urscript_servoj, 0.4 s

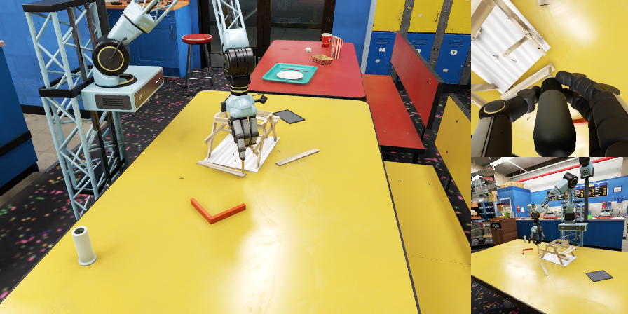R joints -22 43 -54 120 52 45 -6, 581 -199 153, 0 1 -100, 50 -87 -1, 25, tips 0 -22 175, 30 18 177, 0 26 178, -30 95 176. Torso joints 509. Base. Camera 729 -1325 729, -13 86 -49, 99 14 -1
servoj([-0.3759, 0.7520, -0.9489, 2.0871, 0.9112, 0.7900, -0.1066])
rq_move(214)
set_thumb([0.000, -0.022, 0.175])
set_index([0.030, 0.018, 0.177])
set_middle([0.000, 0.026, 0.178])
set_ring([-0.030, 0.095, 0.176])
set_torso([0.509])
set_base([0.000, 0.000, 0.0000])

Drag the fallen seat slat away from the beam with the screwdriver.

servoj([-0.3206, 0.7127, -0.8751, 2.0747, 0.8340, 0.7528, -0.4218])
rq_move(239)
set_thumb([0.000, 0.001, 0.165])
set_index([0.030, -0.001, 0.169])
set_middle([0.000, 0.005, 0.170])
set_base([0.000, 0.000, -0.0002])
